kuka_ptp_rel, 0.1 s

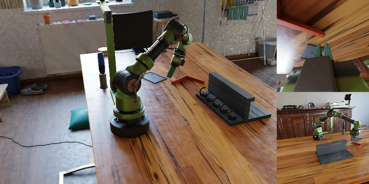R joints -22 55 37 73 -34 83 51, 306 383 815, -37 8 -92, -36 -93 6, 13. Camera -171 -1057 1447, 18 88 -44, 97 -22 -4

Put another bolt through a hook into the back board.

PTP_REL {A1 -3.38, A2 3.65, A3 -0.10, A4 -6.61, A5 -1.72, A6 4.35, A7 -4.57}
